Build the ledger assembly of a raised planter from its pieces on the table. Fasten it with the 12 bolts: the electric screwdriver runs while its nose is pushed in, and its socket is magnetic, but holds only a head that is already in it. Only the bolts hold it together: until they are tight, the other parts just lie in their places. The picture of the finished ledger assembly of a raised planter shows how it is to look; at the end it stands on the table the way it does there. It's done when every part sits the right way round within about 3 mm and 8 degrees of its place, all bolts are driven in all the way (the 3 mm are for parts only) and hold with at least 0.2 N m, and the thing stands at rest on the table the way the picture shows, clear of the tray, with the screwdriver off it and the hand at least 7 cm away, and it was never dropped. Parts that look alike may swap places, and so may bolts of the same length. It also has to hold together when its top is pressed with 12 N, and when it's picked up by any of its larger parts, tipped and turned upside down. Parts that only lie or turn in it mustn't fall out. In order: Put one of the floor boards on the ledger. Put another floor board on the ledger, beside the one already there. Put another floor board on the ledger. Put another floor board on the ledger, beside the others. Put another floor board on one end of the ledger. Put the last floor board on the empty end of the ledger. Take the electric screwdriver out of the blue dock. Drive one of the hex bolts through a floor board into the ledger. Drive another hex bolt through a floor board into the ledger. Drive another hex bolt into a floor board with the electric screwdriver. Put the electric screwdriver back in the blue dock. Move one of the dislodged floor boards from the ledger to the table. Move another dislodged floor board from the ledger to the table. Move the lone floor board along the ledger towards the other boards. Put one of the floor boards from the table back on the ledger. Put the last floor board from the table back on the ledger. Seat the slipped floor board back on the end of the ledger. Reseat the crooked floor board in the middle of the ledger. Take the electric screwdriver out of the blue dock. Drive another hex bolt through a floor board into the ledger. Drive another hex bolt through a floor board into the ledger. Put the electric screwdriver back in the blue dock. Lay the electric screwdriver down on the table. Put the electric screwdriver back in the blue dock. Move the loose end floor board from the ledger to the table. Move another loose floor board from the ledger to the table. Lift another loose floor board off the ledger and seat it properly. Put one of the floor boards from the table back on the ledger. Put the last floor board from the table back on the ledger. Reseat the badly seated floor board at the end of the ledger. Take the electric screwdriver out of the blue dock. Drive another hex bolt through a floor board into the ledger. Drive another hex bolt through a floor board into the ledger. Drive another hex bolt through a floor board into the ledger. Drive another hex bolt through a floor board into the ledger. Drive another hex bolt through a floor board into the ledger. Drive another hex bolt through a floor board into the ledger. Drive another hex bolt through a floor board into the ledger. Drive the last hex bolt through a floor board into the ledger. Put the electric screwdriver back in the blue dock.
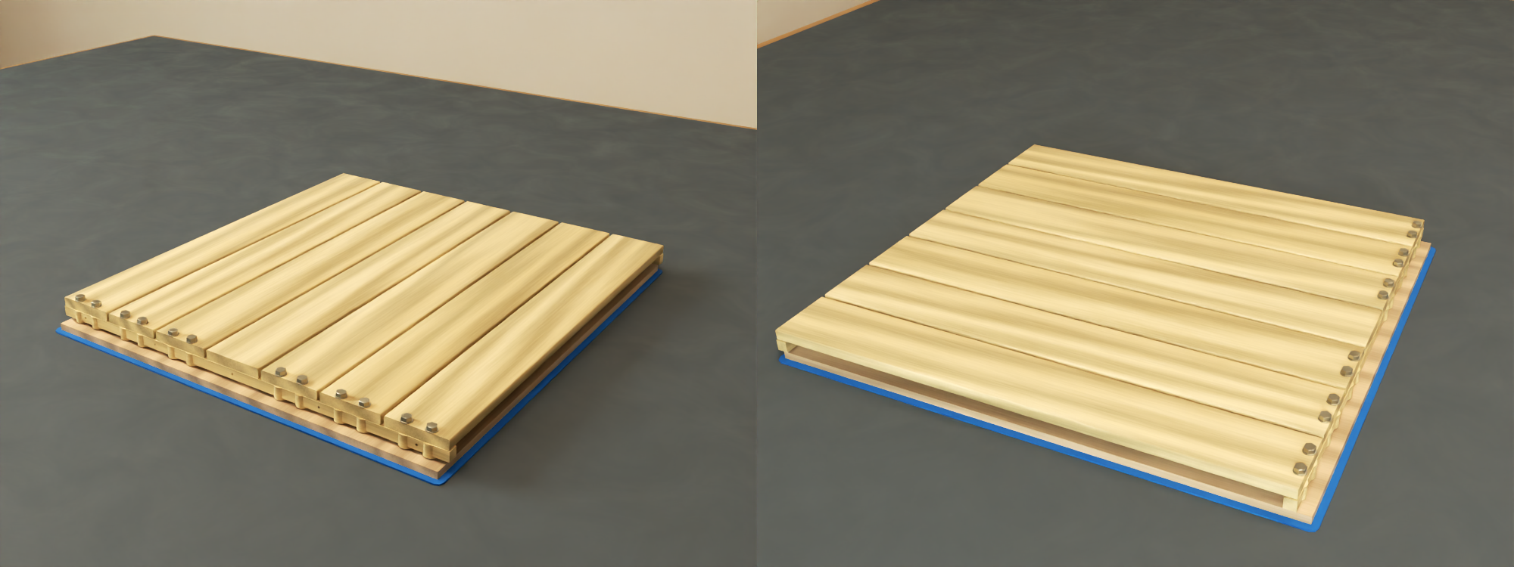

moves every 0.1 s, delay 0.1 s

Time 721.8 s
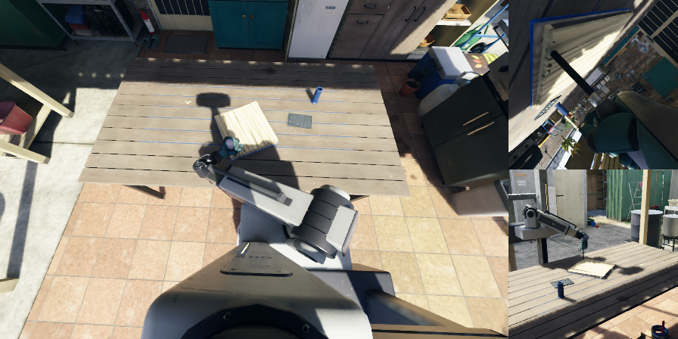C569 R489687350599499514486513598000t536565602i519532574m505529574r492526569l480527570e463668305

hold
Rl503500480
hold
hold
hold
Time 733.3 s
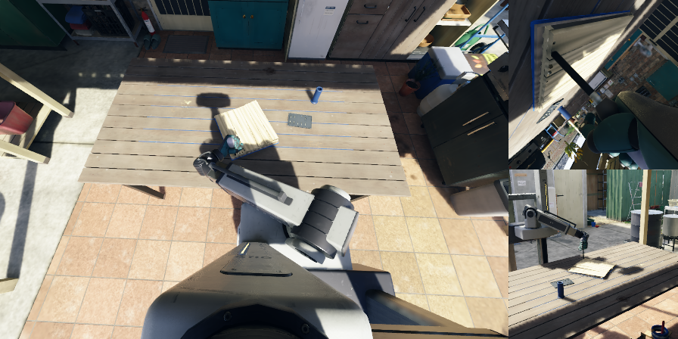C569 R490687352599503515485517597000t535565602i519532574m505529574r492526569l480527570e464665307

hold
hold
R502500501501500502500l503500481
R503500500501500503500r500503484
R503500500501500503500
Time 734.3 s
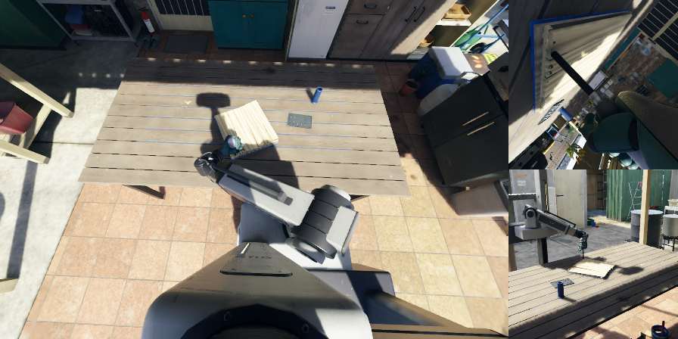C569 R491687351599505515484516598000t536565602i519532574m505529574r492526569l480527570e465664306

R501499501
hold
hold
Rr499503484
R501499501501500501500t498503498
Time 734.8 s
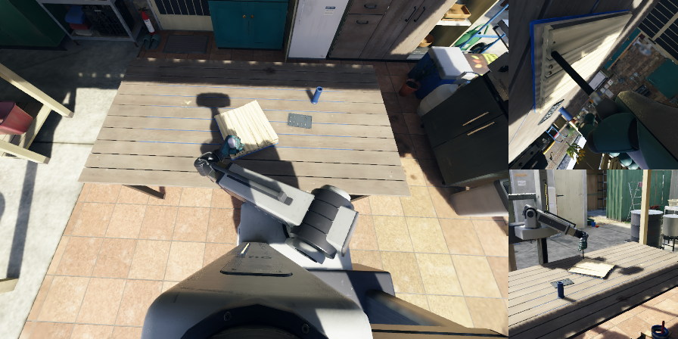C569 R491687352599506515484516598000t536565602i519532574m505529574r492526569l480527570e465664306

hold
hold
R502499500501500502500t499503498
R503499500502500503500
R503499500502500503500
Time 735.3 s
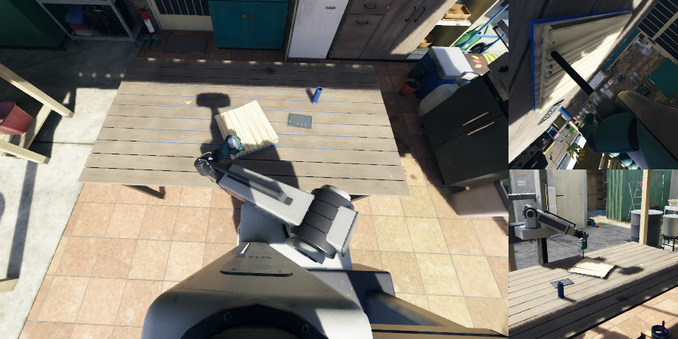C569 R491687351599506515484515598000t536565602i519532574m505529574r492526569l480527570e465664306

R503499500501500503500
hold
hold
hold
Rt498504498
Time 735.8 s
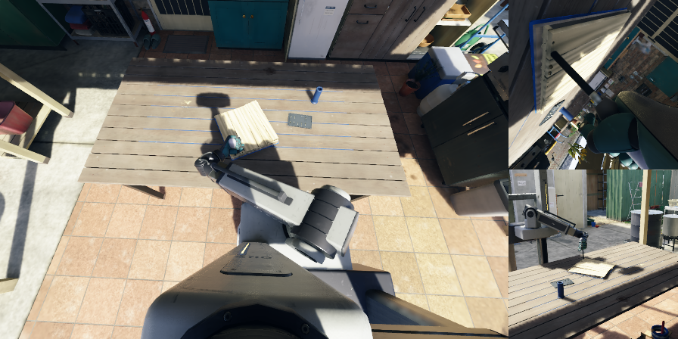C569 R492687351599507514485515598000t536565602i519532574m505529574r492526569l480527570e466664306

hold
hold
Rl503500481
Rr500503484
hold
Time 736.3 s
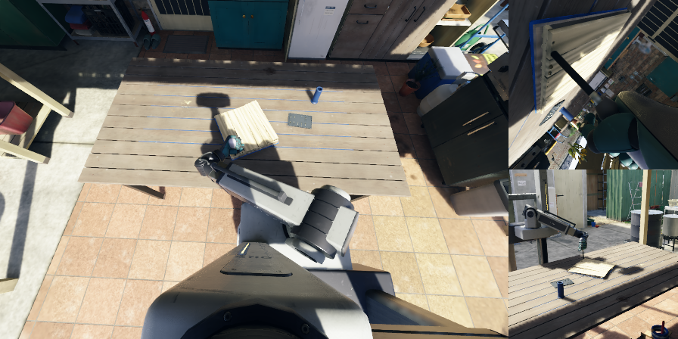C569 R492687351599507514485515598000t536565602i519532574m505529574r492526569l480527570e466664306

hold
R502499500
R502500499502500503500
R503500499l502500481
R504500499502499503500
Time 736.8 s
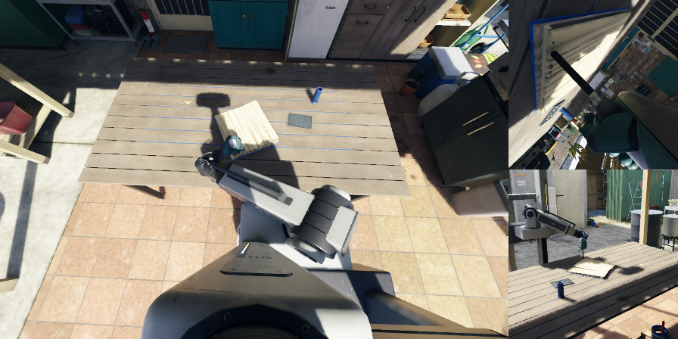C569 R492688351599508514485514598000t536565602i519532574m505529574r492526569l480527570e466664306

R504500499502499504500
Rt499503498r499503484
hold
hold
hold
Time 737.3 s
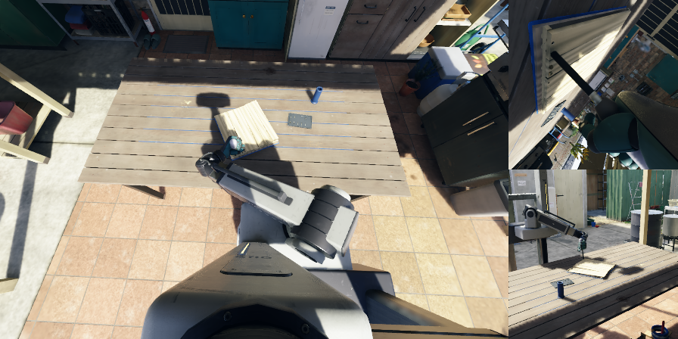C569 R492688351599510514485513598000t536565602i519532574m505529574r492526569l480527570e467664305

hold
hold
Rt498503498
hold
hold
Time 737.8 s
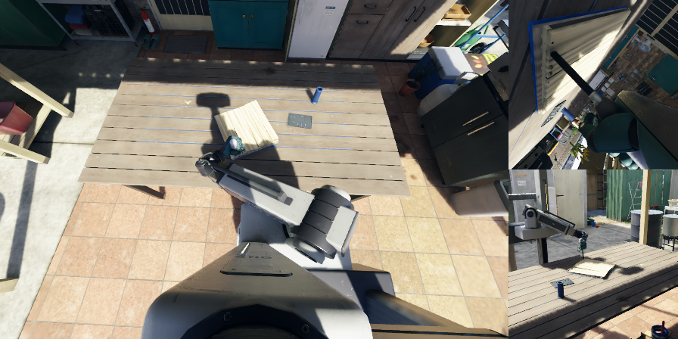C569 R492688350599510514485513598000t536565601i519532574m505529574r491526569l480527570e467664305

Rr500503484
hold
R502498500
R501497501501499501500
R500497501501499500500
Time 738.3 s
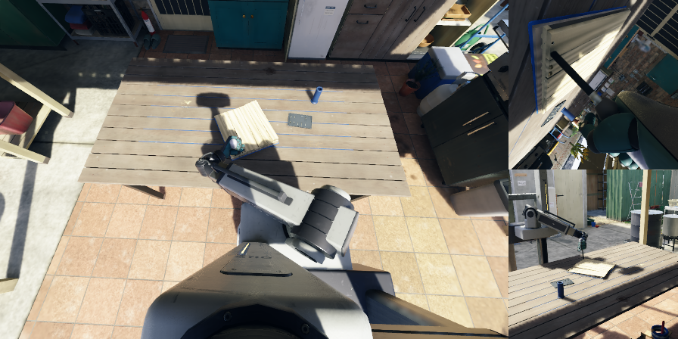C569 R492688351599509514485513598000t536565601i519532574m505529574r492526569l480527570e466664305

R499498501501499500500t499503499
R500498501
hold
R501498501501499502500
hold
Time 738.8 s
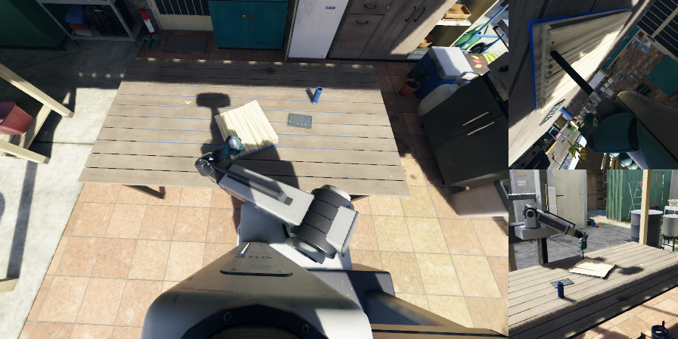C569 R492688351599507514485514598000t536565602i519532574m505529574r492526569l480527570e466665305

hold
hold
Rr499503484
hold
hold
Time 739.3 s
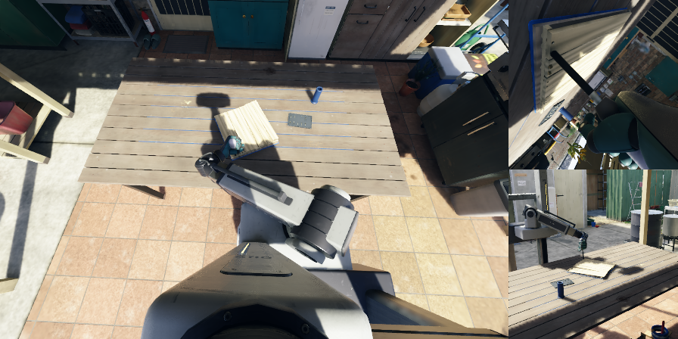C569 R492688351599507515484514598000t536565602i519532574m505529574r492526569l480527570e466665305

hold
hold
R501498500500500502500
R500498500500500501500
R499497501500500500500l502499480
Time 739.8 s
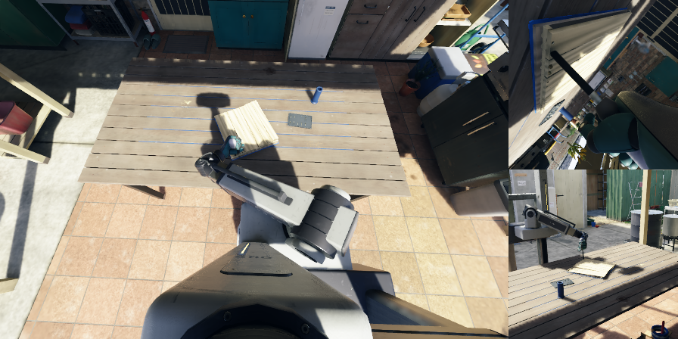C569 R491688351599507514485515598000t536565602i519532574m505529574r492526569l480527570e466665306

R499497502
R500498502500499501500
R501498501
Rt498504498l503500480
hold
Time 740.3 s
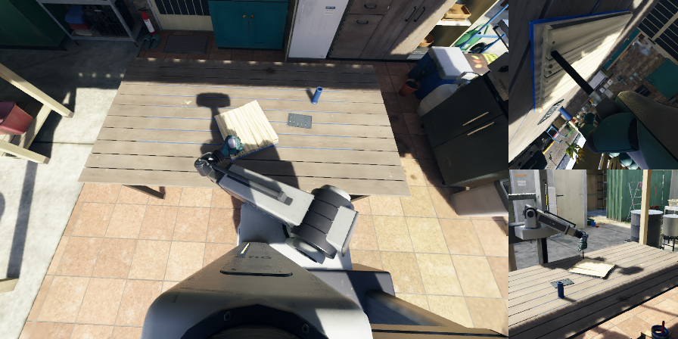C569 R491687351599505515484515598000t536565602i519532574m505529574r492526569l480527570e465665306

hold
hold
hold
hold
Rl502499480
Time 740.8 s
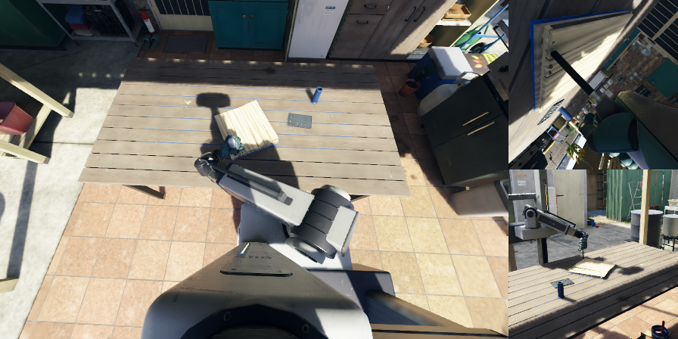C569 R491687351599505515484515598000t536565602i519532574m505529574r492526569l480527570e465665306

hold
hold
R500499501500500501500
R499498501500500500500
R499498502500500499500r500503484
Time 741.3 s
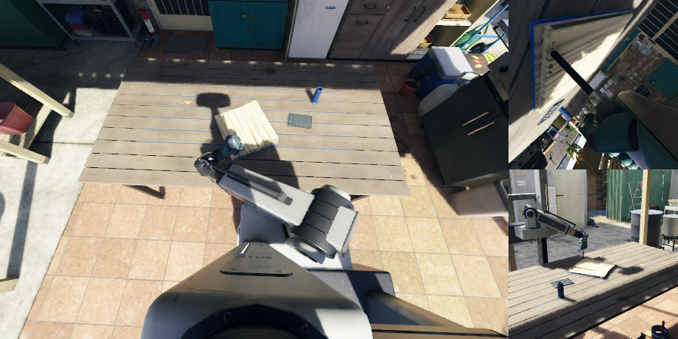C569 R491687351599505515484516597000t536565602i519532574m505529574r492526569l480527570e465665306

R499499502t498503498
R499499501500500500500
R500498501
Rl503500480
hold
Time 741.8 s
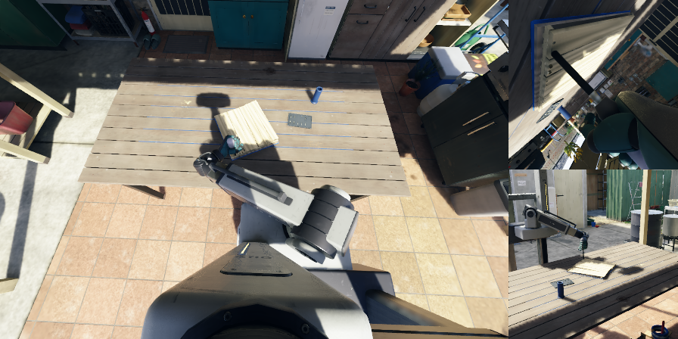C569 R490687352599503515485517597000t535565602i519532574m505529574r492526569l480527570e464665306

R501499501
hold
Rr499503484
hold
Rt499503498
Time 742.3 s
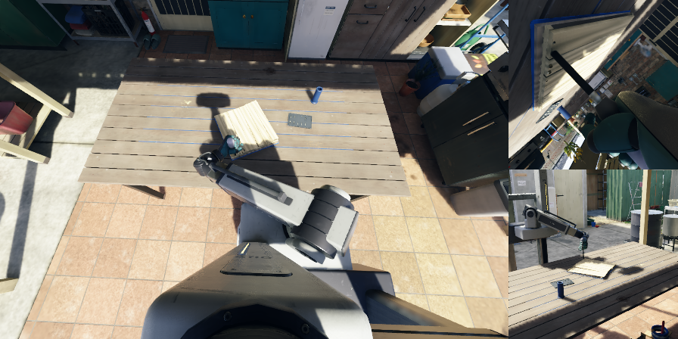C569 R490687352599503515485517597000t535565602i519532574m505529574r492526569l480527570e464665306

hold
Rl502499480
R500499501500500501500
R500499502499500500500
R500499502
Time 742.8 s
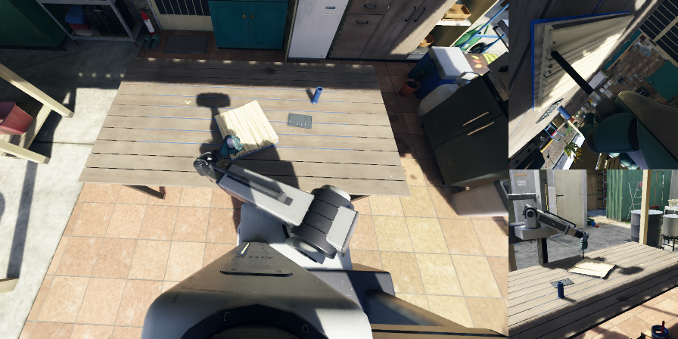C569 R490687352599502515485517597000t536566601i519532574m505529574r492526569l480527570e464665307

R499498502500500500500
R500498502500500500500
Rt498502499
hold
hold
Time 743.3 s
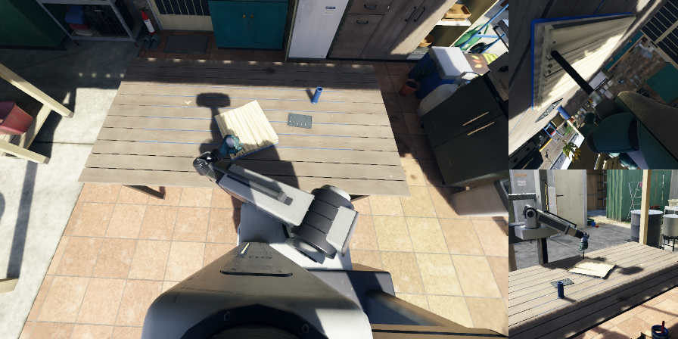C569 R489687352599501515485519597000t536565601i519532574m505529574r492526569l480527570e463666307

Rl503500480
hold
hold
hold
hold
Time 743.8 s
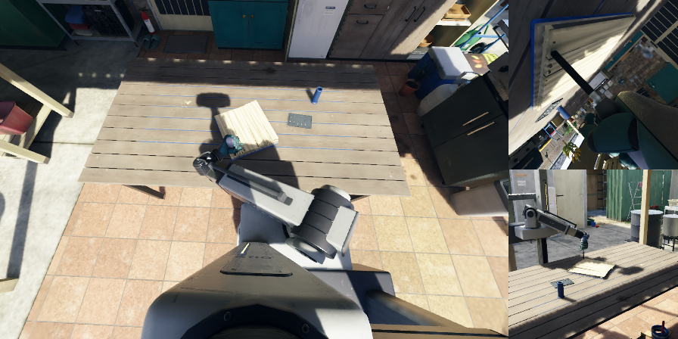C569 R489687352599501515485519597000t535565602i519532574m505529574r492526569l480527570e463666307

hold
hold
R500499501500501500500
Rt499503499l502499480
R499499502499500500500r500503484
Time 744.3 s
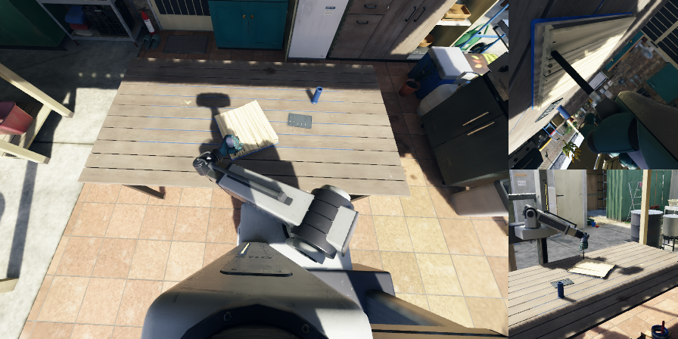C569 R489687352599500515486519597000t535565602i519532574m505529574r492526569l480527570e463666307

R499499502499500499500
R499499502t499503498
R499499502500500500500
hold
R500499501
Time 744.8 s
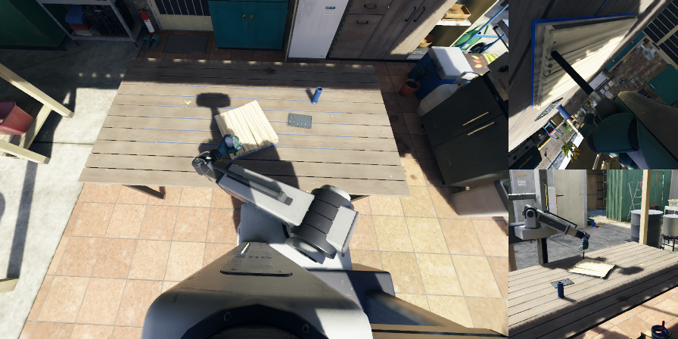C569 R484683356599499515486521597000t536565602i519532574m505529574r492526569l480527570e458663311

hold
Rl503500480
Rt498503498r499503484
hold
hold
